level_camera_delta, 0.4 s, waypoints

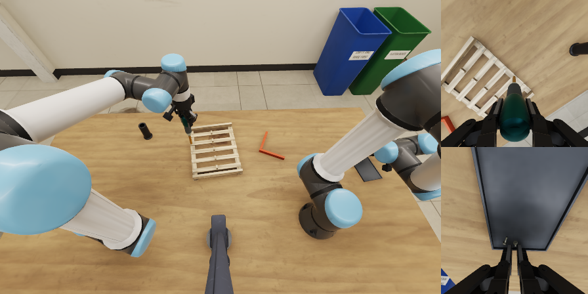R 718 820 480, -10 91 39, -97 0 -25, 8. L -152 646 547, -1 100 0, -79 -1 61, 37. Camera 850, 0 85 53, 100 0 0

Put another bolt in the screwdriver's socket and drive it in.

R500500500500500500501 L500503500500500500491
